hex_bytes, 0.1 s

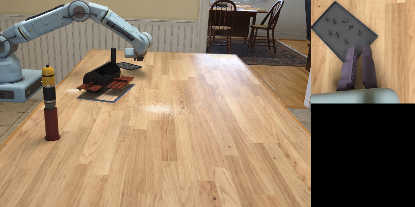R -80 426 1887, -14 60 79, 98 0 17, 10. Base. Camera 488, 1 34 94, 100 -3 0

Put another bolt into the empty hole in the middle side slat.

7EB7F885A8438437CEDC6800800800
